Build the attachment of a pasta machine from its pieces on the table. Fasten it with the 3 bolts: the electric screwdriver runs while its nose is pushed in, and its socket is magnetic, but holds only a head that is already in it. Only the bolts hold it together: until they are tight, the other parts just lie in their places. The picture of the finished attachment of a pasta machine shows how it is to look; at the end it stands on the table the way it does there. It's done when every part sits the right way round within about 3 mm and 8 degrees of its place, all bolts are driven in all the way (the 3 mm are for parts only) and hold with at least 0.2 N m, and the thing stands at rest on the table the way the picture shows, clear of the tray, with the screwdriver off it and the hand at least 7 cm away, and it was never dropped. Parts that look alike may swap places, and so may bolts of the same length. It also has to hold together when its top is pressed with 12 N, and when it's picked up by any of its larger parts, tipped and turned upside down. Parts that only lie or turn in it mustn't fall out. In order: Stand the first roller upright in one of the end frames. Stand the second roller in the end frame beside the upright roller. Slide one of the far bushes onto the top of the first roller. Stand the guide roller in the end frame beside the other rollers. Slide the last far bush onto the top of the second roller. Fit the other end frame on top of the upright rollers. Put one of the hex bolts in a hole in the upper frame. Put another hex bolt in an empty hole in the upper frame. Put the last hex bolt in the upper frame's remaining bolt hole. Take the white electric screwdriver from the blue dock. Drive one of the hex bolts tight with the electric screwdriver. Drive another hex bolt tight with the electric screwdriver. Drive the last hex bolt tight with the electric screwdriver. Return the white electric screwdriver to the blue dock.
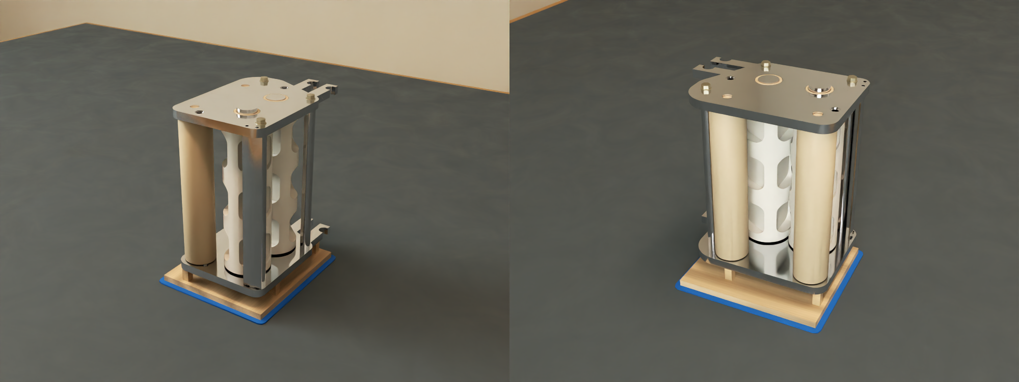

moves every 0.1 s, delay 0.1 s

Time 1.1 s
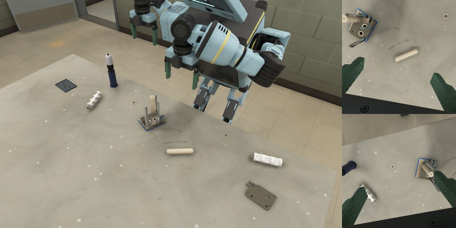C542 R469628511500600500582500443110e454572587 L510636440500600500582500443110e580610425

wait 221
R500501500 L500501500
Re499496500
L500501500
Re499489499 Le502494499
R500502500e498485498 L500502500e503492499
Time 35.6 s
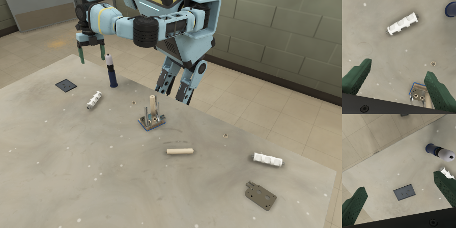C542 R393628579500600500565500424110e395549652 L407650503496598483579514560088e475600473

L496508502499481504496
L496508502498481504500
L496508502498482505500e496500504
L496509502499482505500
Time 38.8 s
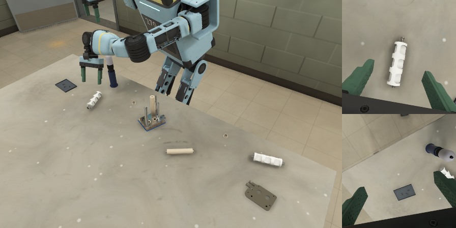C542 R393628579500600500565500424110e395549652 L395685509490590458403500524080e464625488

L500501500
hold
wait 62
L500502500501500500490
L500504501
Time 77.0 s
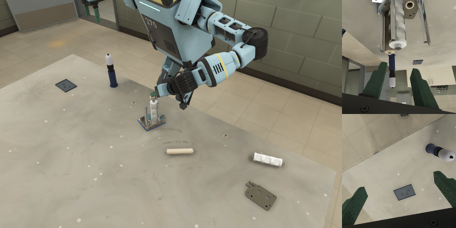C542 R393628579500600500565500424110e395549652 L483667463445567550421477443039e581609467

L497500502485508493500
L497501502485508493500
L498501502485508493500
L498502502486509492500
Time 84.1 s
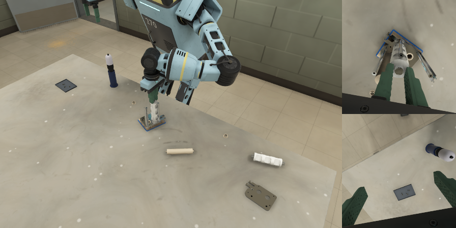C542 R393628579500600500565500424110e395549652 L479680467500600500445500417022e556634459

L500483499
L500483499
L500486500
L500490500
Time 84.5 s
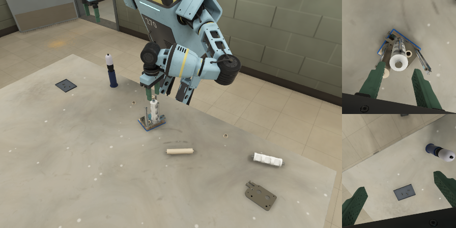C542 R393628579500600500565500424110e395549652 L479673467500600500444500417045e555632458

L500495500
hold
hold
L500500500
hold
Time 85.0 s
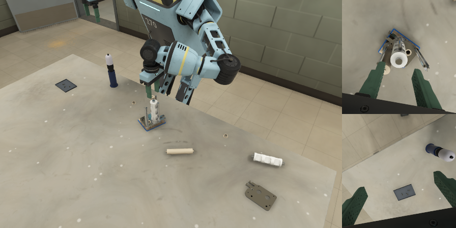C542 R393628579500600500565500424110e395549652 L479670467500600500445500417045e555632458

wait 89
B501504504
B503511510
B506517516
B508523520
B509528524
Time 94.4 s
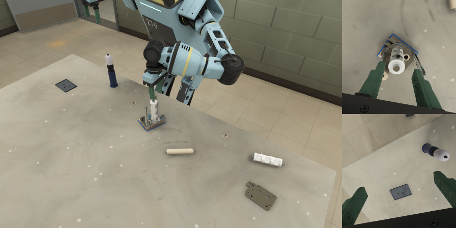C542 R394628573500600500567500426110e395549646 L484670463500600500447500415045e560632456

B510531528
B510534531
B511535532
B511535532
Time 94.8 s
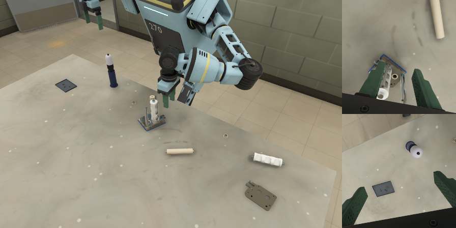C542 R402628551500600500573500432110e396549624 L500670449500600500454500411045e576632448

B510534531
B510532529
B509528526
B507523521
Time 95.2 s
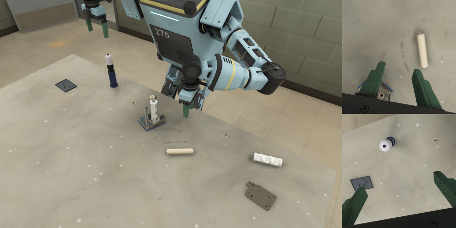C542 R413628528500600500579500439110e400549600 L520670435500600500462500407045e596632442

B505518516
B504512511
hold
hold
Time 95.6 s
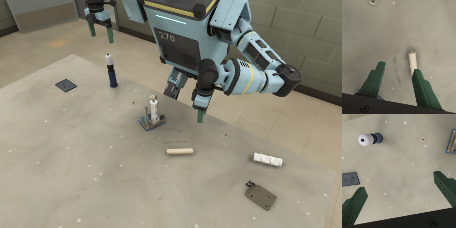C542 R420628515500600500582500443110e403549586 L532670428500600500467500405045e607632439

hold
hold
hold
hold
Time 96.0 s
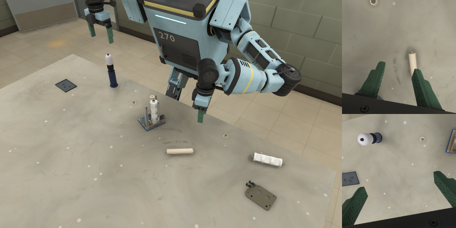C542 R419628516500600500582500443110e403549587 L532670429500600500467500406045e607632439

hold
hold
hold
hold
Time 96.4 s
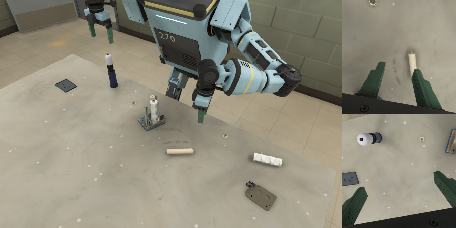C542 R419628515500600500582500443110e403549587 L532670429500600500467500405045e607632439

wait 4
L500500500500500500503
L501500499500502500500
L503500499500505500505
L506500498500509501500
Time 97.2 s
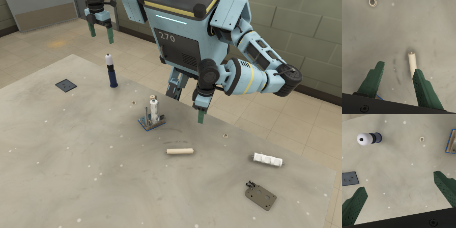C542 R419628515500600500582500443110e403549587 L532670428500600500465500406051e607632439

L508500498500512501500
L510500498500515501500
L512500497500518501505
L513500497500519501500
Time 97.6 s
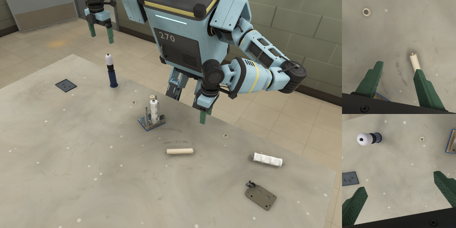C542 R419628515500600500582500443110e403549587 L536670428498600500448499415056e611629441

L513500496500519501500
L513500496500519502500
L513500496500518502505
L514501496500518501500
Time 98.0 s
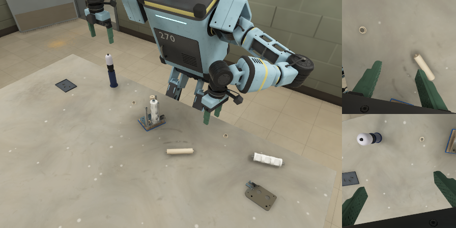C542 R419628515500600500582500443110e403549587 L541670426496600501426498433061e617624444

L514501495500519501500
L515501495500519501500
L515500496499519502505
L515501496499519502500
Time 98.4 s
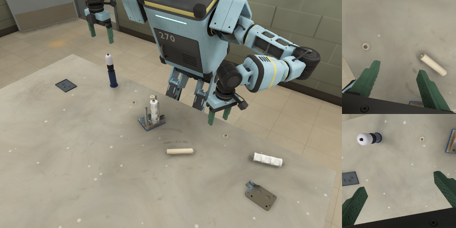C542 R419628515500600500582500443110e403549587 L548671424495600501410496457066e623618448

L515501496499518502500
L515501496500518501500
L515501496500519501504
L516501495499519502500
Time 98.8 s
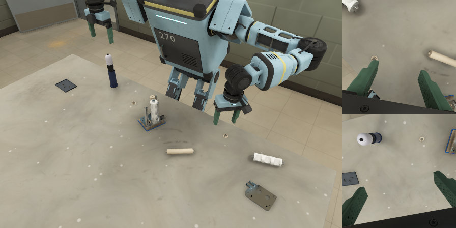C542 R419628515500600500582500443110e403549587 L554671422493600502402494483070e628611452

L516501496499519502503
L516501496499518502500
L516501496499518502500
L516502495498519502500
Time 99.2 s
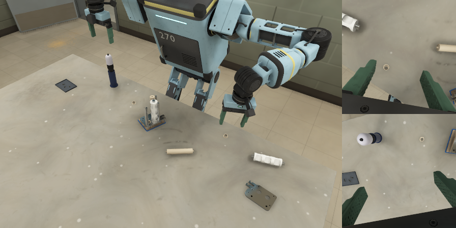C542 R419628515500600500582500443110e403549587 L561672420491600503401491511073e631604457

L515503495498519501504
L515502495499519501500
L515502495499518502500
L515503495498518502500
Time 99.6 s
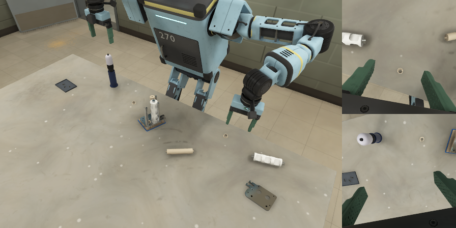C542 R419628515500600500582500443110e403549587 L568673418490599503409489539077e633598460

L516503495498519502500
L515503496498519502500
L515503496498518502505e504496507
L515504495498518502500
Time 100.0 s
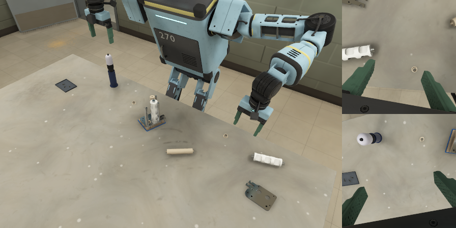C542 R419628515500600500582500443110e403549587 L576674416487599504425488565082e635593464

L515504494498519502497
L516505495498519502500
L515505496498519502500
L515505496498518502500
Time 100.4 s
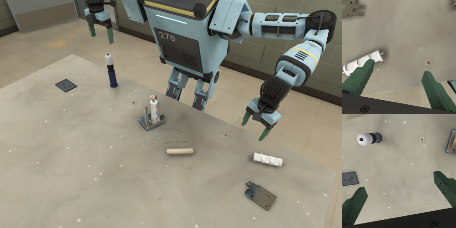C542 R419628515500600500582500443110e403549587 L582676414485599504447488584079e636592466

L515505496498518502500
L514505496497519502500
L514506496497519502500
L514507496497518502500
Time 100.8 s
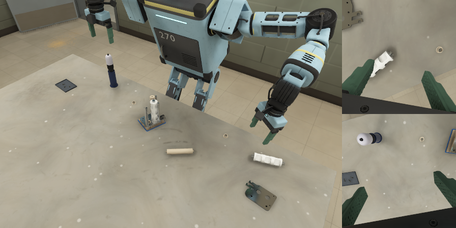C542 R419628515500600500582500443110e403549587 L588678412484599505469490595079e636591467

L514507495497518502500
L514507496497518502500
L514507496497519502500
L513508496497519502500
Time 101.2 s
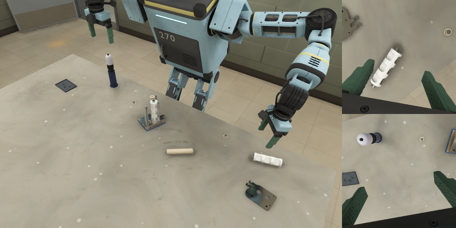C542 R419628515500600500582500443110e403549587 L594681410482598505496494600079e636591467

L511509496497518502500
L510509497498516502500
L509508498498514502500
L507506499498510501500
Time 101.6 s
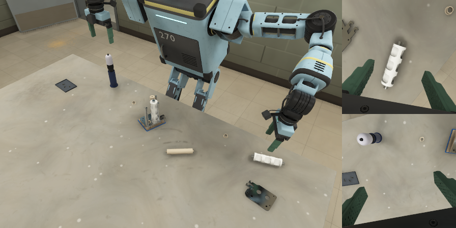C542 R419628515500600500582500443110e403549587 L599685409481598506522498597079e636593467

L504504499499506501500
hold
L500501500500501500500
hold
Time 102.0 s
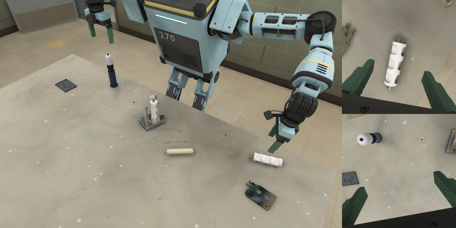C542 R419628515500600500582500443110e403549587 L600686408480598506530500595079e636594467

hold
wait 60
L500500500500500500497
L500501500499500498507
L500503499498500496505
